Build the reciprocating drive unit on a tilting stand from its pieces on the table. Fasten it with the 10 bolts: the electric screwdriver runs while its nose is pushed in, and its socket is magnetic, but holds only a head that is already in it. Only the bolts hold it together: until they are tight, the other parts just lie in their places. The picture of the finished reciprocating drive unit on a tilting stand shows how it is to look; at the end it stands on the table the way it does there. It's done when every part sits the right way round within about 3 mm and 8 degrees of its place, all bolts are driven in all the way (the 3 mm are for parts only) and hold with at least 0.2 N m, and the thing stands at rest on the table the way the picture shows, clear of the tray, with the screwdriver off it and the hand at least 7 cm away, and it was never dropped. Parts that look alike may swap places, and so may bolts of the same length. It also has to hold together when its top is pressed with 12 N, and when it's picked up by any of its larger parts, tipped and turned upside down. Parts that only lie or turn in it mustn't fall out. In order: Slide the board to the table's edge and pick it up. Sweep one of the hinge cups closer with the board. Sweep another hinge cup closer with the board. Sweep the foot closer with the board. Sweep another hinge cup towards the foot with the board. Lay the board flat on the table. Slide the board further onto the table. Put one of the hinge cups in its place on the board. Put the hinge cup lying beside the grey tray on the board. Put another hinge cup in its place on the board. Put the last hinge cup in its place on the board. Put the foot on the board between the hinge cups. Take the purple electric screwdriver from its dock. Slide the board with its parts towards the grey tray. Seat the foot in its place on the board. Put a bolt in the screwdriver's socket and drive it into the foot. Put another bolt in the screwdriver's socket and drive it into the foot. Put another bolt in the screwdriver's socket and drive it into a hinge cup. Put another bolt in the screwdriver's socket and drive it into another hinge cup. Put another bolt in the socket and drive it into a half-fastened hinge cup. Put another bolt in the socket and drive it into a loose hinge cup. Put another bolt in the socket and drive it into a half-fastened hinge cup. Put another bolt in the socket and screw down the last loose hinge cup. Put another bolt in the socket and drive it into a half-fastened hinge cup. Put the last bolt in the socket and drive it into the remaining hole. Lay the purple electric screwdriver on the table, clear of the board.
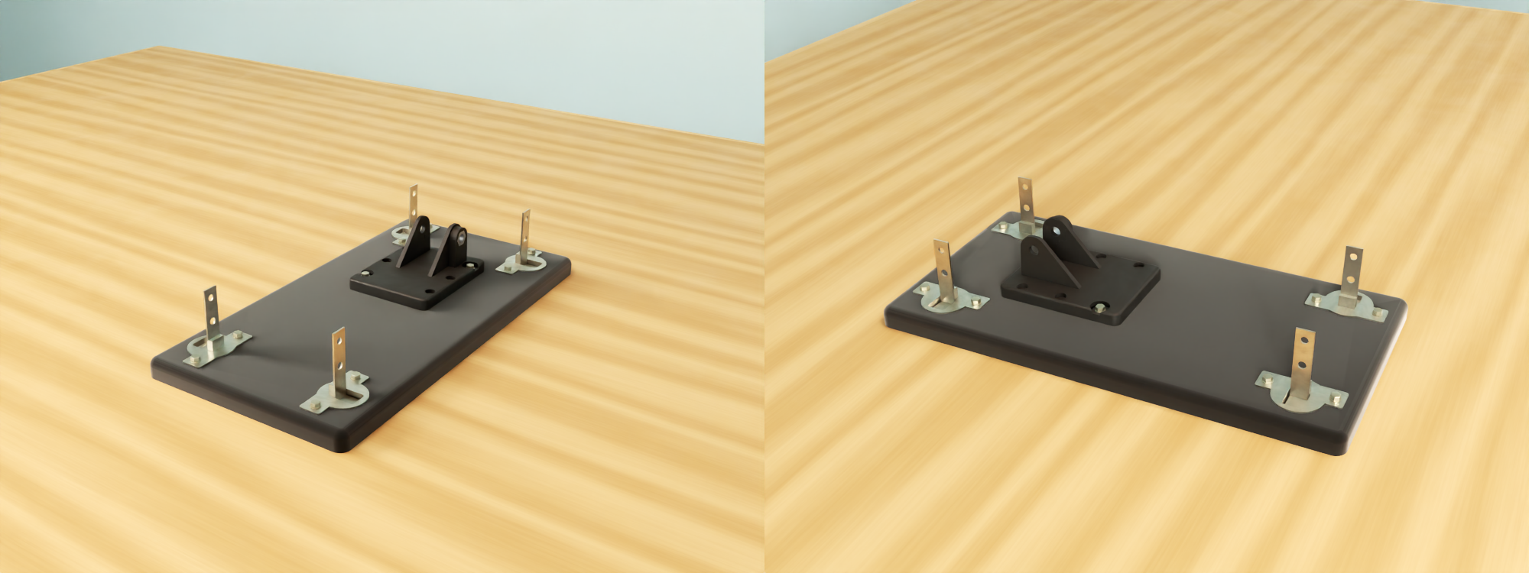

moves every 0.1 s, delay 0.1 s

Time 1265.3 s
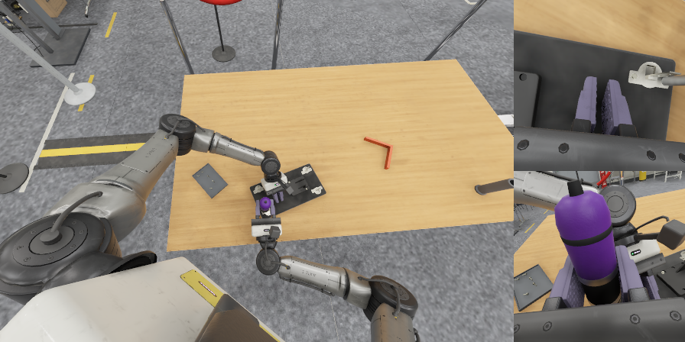C569 R506649281496498600600499504036e586638210 L523683289524577441408500462011e438614326 E534568

hold
hold
hold
hold
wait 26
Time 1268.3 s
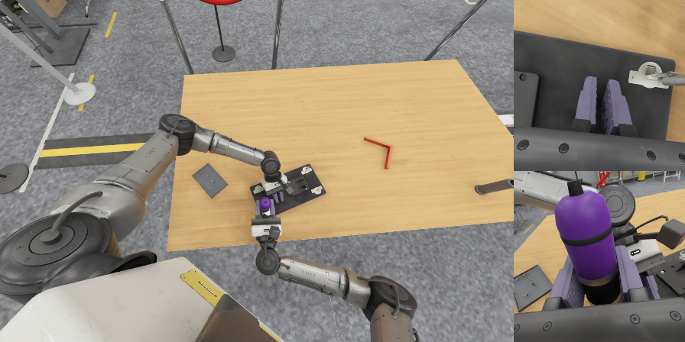C569 R506649281497498600600499503036e585638210 L523683289524577441408500462011e438614326 E534568

hold
L500502500
hold
L499504500
hold
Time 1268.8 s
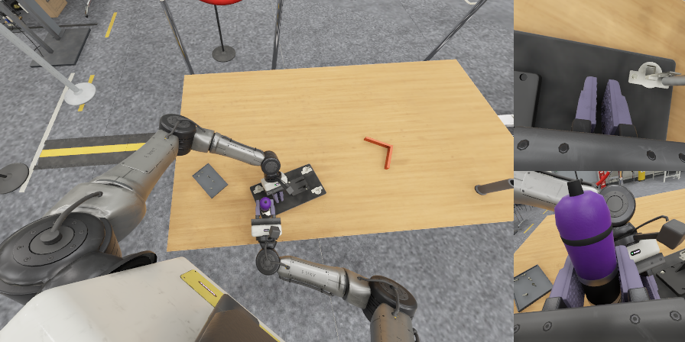C569 R505652283496498600600499504036e584641212 L521686291525577441408500461010e436618326 E534568

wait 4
R500503500
R500501500
R500499500
R500498500
R500498500
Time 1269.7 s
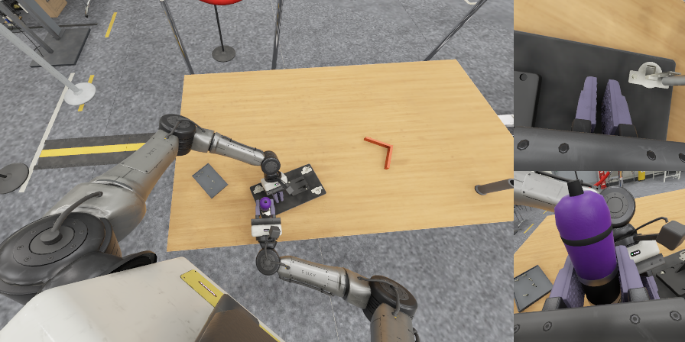C569 R506648281497498600600499503036e585638210 L523683289524577440408500462010e438615326 E534568

R500497500
R500494500
R500491500
R500491500
